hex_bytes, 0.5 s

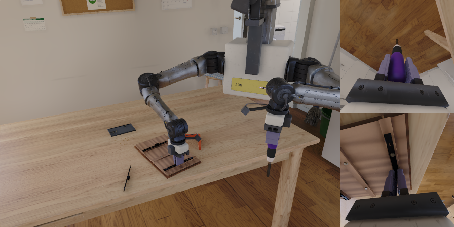R 7 725 1008, 0 100 0, 56 0 -83, 7. L 334 487 792, -1 100 0, 48 0 88, 34. Base. Camera 763, -2 43 90, 100 4 0

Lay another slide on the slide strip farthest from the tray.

800800800800800800A9C800800800800800800FC0800800800
